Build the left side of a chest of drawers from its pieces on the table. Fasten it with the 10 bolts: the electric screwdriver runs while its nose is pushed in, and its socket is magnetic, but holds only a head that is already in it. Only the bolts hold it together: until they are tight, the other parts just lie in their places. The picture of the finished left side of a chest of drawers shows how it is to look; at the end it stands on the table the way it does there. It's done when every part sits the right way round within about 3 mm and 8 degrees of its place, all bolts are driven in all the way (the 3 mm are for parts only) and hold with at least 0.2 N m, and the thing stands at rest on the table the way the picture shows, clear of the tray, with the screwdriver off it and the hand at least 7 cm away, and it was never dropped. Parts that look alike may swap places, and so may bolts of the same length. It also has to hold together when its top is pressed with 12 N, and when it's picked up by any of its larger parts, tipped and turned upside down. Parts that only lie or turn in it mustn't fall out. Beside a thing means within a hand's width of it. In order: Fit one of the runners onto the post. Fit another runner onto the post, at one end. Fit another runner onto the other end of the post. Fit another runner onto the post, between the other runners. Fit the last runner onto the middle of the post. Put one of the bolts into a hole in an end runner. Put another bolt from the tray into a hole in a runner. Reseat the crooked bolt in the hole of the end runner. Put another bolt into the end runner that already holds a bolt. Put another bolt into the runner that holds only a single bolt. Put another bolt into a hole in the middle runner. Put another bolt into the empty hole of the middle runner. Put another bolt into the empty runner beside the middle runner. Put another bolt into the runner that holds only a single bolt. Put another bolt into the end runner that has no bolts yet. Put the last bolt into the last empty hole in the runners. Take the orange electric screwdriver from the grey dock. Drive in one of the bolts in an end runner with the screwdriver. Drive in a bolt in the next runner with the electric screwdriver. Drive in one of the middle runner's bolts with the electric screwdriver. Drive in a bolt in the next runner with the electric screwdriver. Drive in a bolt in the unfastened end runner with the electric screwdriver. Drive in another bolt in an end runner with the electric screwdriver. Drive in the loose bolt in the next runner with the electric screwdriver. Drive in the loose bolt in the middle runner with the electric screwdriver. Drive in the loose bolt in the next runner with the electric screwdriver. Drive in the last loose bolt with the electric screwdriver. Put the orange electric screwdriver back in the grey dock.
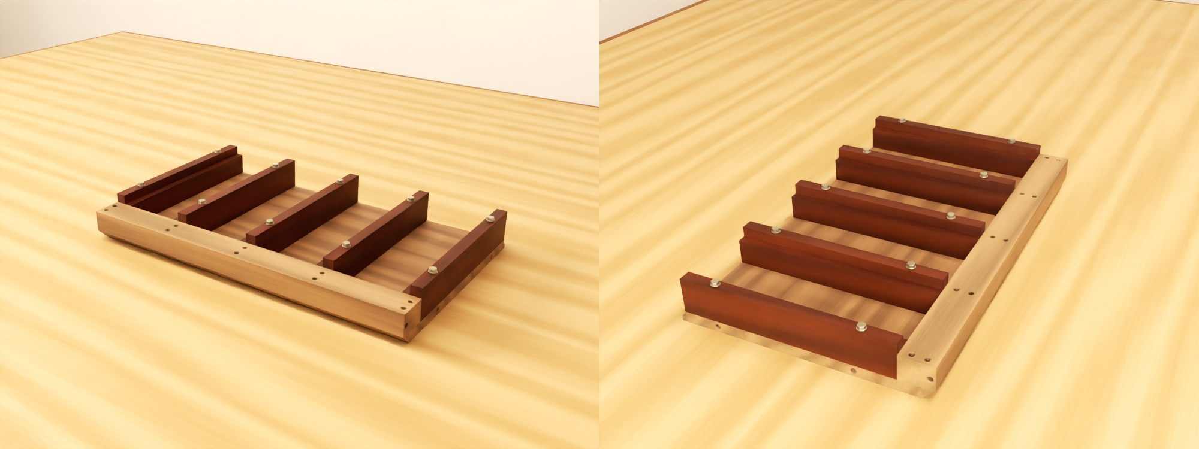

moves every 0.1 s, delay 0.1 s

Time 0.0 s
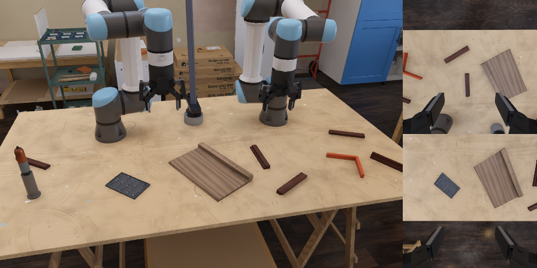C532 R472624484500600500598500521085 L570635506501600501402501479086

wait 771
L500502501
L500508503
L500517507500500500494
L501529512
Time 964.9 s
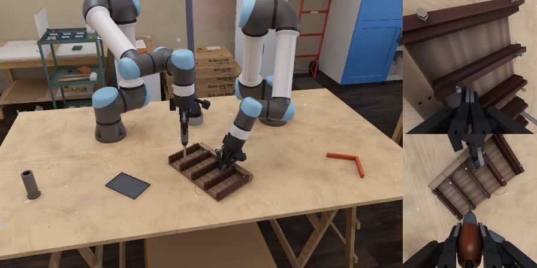C532 R487665520500600501504501400030 L524708516463592485415460466000

hold
hold
R500505501
hold
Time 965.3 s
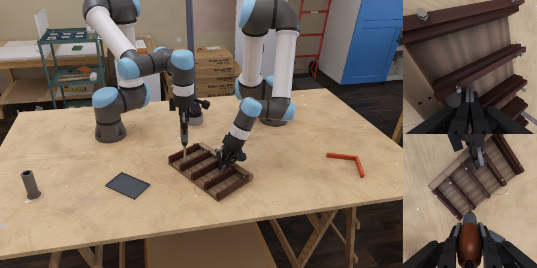C532 R487665520501600501504501400030 L524708516463592485415460466000

hold
hold
R499505500
hold
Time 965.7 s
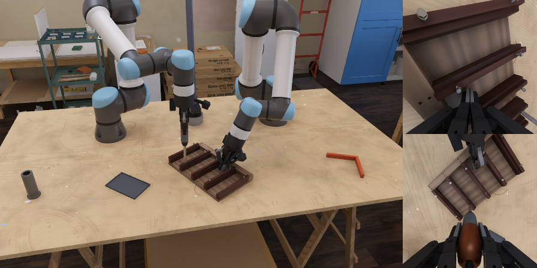C532 R487665520501600501504501400030 L524708516463592485415460466000

hold
R500505501
hold
hold
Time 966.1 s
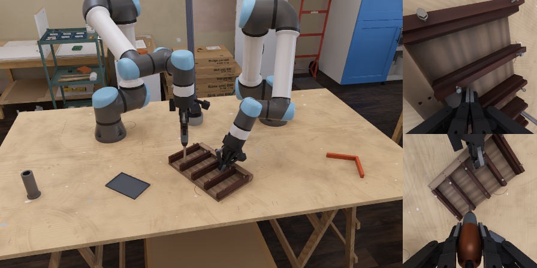C532 R487665520501600501504501400030 L524708516463592485415460466000

hold
hold
R499505501
hold
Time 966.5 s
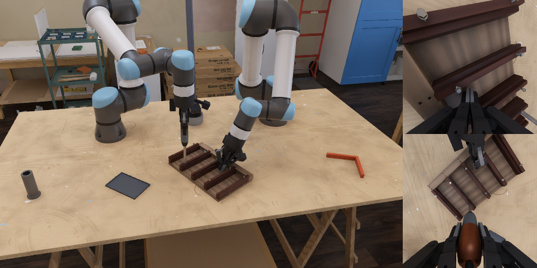C532 R487665520501600501504501400030 L524708516463592485415460466000

R500505500
R500505500
hold
hold
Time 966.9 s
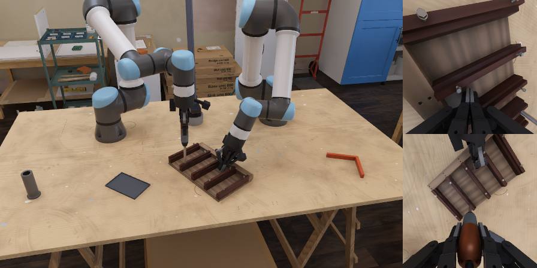C532 R487665520501600501505501400030 L524708516463592485415460466000

hold
hold
hold
hold
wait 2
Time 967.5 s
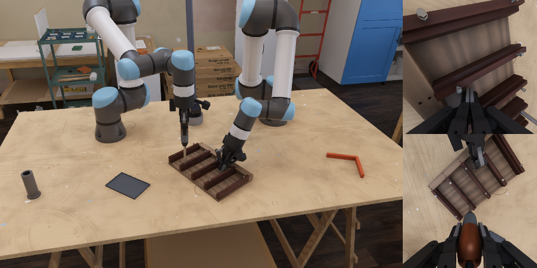C532 R487665520501600501504501400030 L524708516463592485415460466000

hold
hold
hold
hold
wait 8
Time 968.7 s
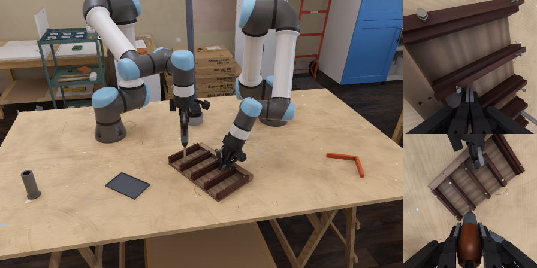C532 R487665520501600501504501400030 L524708516463592485415460466000

hold
hold
hold
hold
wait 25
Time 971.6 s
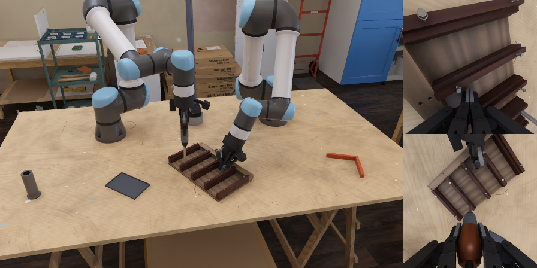C532 R487665520501600501504501400030 L524708516463592485415460466000

hold
hold
hold
hold
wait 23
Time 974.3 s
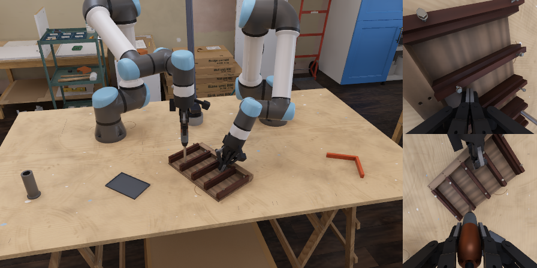C532 R487665520501600501504501400030 L524708516463592485415460466000

hold
hold
hold
hold
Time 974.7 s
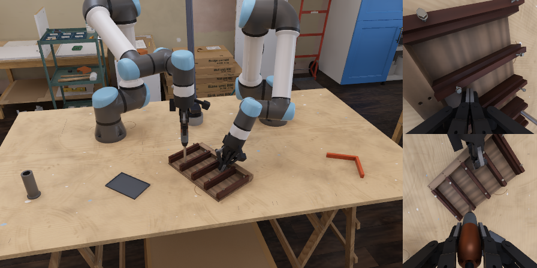C532 R487665520501600501504501400030 L524708516463592485415460466000

hold
hold
hold
hold
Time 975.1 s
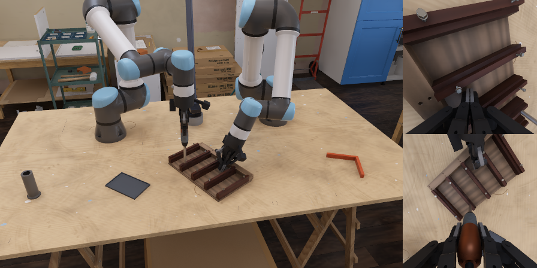C532 R487665520501600501504501400030 L524708516463592485415460466000

hold
hold
hold
hold
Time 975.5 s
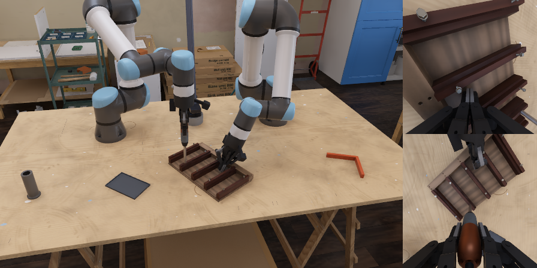C532 R487665520501600501504501400030 L524708516463592485415460466000

hold
hold
hold
hold
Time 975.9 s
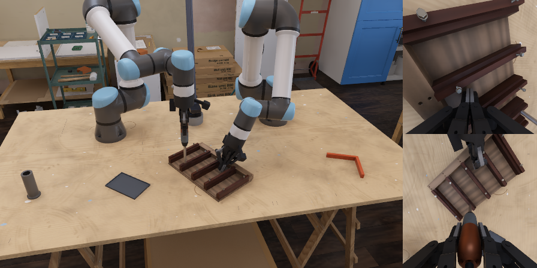C532 R487665520501600501504501400030 L524708516463592485415460466000

hold
hold
hold
hold
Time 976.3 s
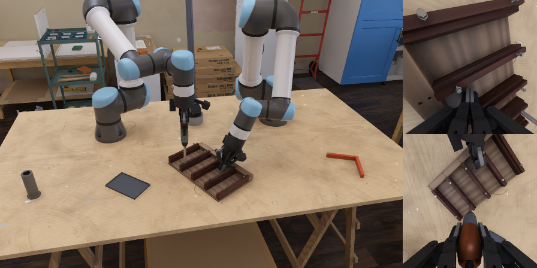C532 R487665520501600501504501400030 L524708516463592485415460466000

hold
hold
R499502501
R499499501
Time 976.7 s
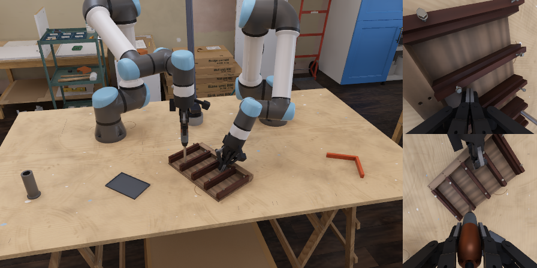C532 R487665520501600501504501400030 L524708516463592485415460466000

R499494500
R500486499
R502473497
R507466492
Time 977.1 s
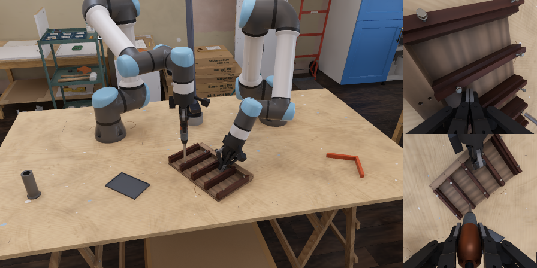C532 R487661519501600501504501400030 L524708516463592485415460466000

R516468483
R523479476
R526499473
R522517476
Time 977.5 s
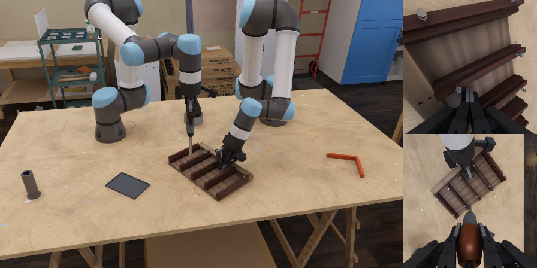C532 R494650512500600501504501400030 L524708516463592485415460466000

R513526486
R505522495
R501516499
R500508500
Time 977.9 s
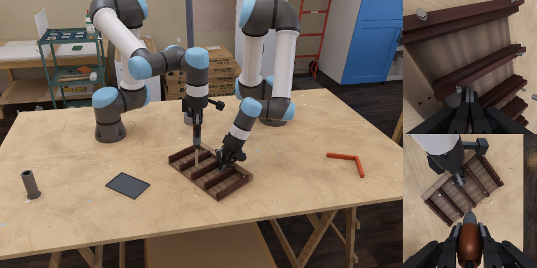C532 R499660506500600501504501400030 L524708516463592485415460466000

hold
hold
hold
hold
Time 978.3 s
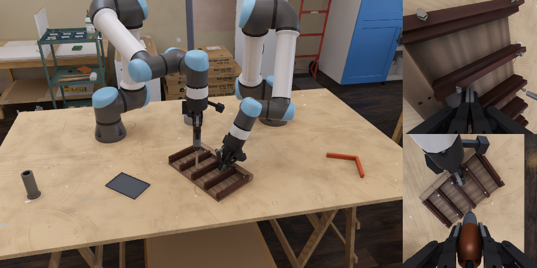C532 R499661506501600501504501400030 L524708516463592485415460466000

hold
hold
hold
hold
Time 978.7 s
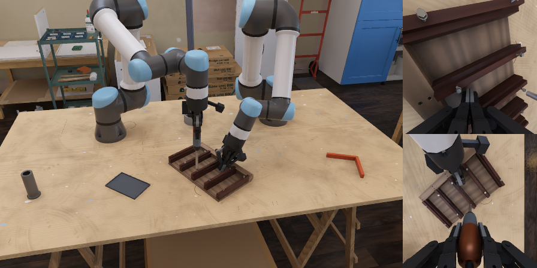C532 R499661506501600501504501400030 L524708516463592485415460466000

hold
hold
hold
hold
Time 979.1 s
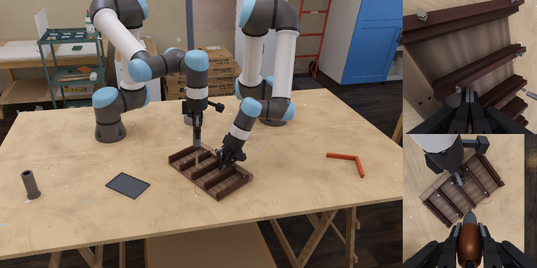C532 R499661506501600501504501400030 L524708516463592485415460466000

hold
hold
hold
hold
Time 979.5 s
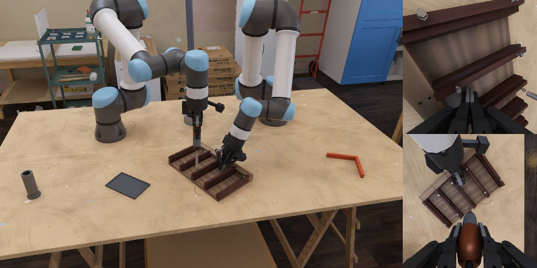C532 R499661506501600501504501400030 L524708516463592485415460466000

hold
hold
hold
hold
